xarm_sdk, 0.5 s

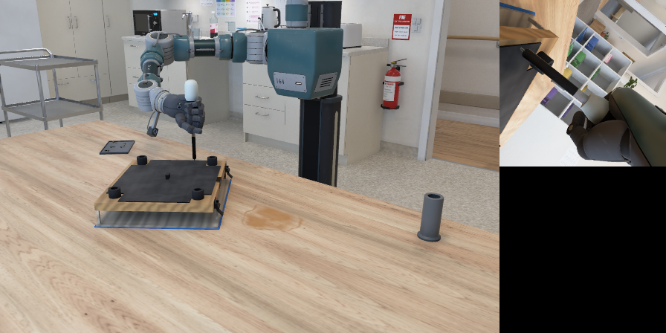R 556 68 177, 49 86 -11, -87 48 -14, 0, tips 35 64 103, 20 38 67, 6 36 67, -9 33 63, -22 31 60. Base. Camera 1320 997 472, -68 -66 -32, -69 72 -1
arm.set_servo_cartesian([556.3, 68.0, 176.7, -128.8, 79.5, -68.2])
arm.set_gripper_position(0)
arm.move_thumb(34.9, 63.8, 102.8)
arm.move_index(20.2, 37.7, 67.1)
arm.move_middle(5.7, 36.3, 67.3)
arm.move_ring(-9.4, 32.7, 62.7)
arm.move_little(-21.7, 31.4, 60.1)
base.move(0.0, 0.0, 0.0)

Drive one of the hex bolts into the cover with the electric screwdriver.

arm.set_servo_cartesian([555.8, 68.1, 172.8, -128.8, 79.4, -68.0])
arm.move_thumb(34.3, 64.7, 102.5)
arm.move_index(20.2, 46.7, 57.1)
arm.move_middle(5.4, 44.3, 60.9)
arm.move_ring(-10.8, 41.7, 54.7)
arm.move_little(-22.1, 41.3, 48.1)
base.move(-0.1, 0.0, 0.0)
